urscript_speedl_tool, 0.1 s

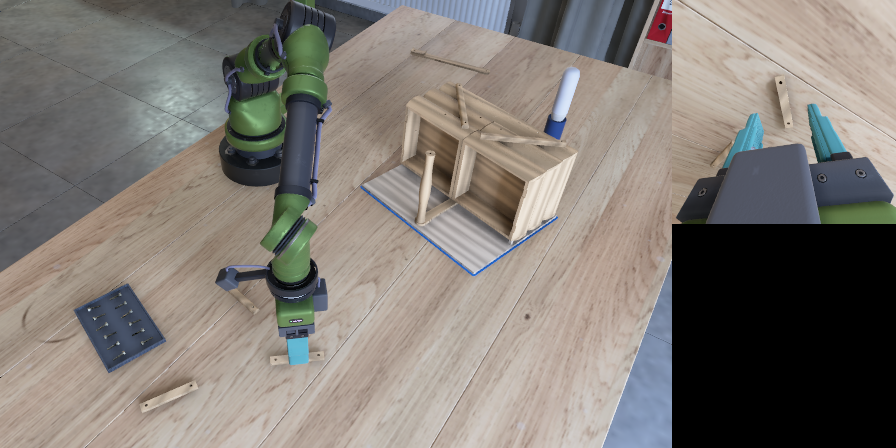R -55 714 498, 0 100 0, 13 0 -99, 56. Camera 1533, 0 69 72, 100 -1 0

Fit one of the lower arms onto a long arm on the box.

speedl(in_tool([-0.002, -0.001, 0.012, 0.06, 0.19, 0.00]), a=5)
rq_move(103)
